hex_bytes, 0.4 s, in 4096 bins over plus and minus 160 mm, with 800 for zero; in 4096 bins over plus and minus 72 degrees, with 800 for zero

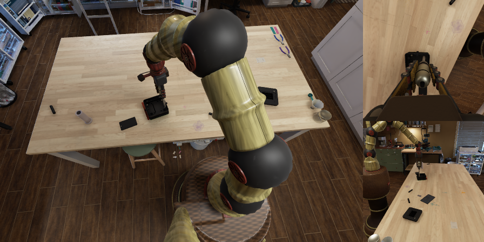R -104 744 513, 1 100 2, 43 1 -90, 32. Base. Camera 965, 0 91 42, 100 0 0

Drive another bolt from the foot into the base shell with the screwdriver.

8037F7847800800800FFF800800800
